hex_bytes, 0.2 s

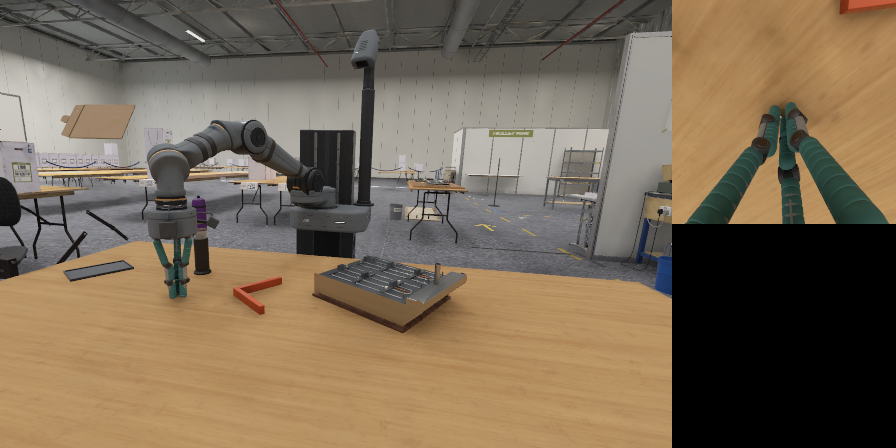R -367 311 714, 1 100 -1, 98 -1 -21, 10. Base. Camera 1086, 0 19 98, 100 -2 0

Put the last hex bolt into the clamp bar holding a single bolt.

83881A7A3800800800EF5800800800
